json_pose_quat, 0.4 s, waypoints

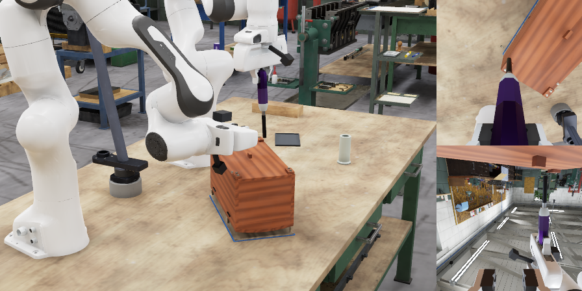R 425 -65 285, 25 96 -7, -97 25 -1, 25. L 376 177 365, -1 0 -100, -26 -97 0, 28. Camera 1131 -1455 757, -46 83 -32, 88 48 -1
{"right": {"position": [0.425, -0.065, 0.285], "rotation": [0.541, -0.448, 0.578, 0.415], "gripper": 0.025}, "left": {"position": [0.376, 0.177, 0.365], "rotation": [0.001, -0.991, 0.132, 0.004], "gripper": 0.028}}

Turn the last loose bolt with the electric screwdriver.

{"left": {"position": [0.376, 0.177, 0.366], "gripper": 0.000}}
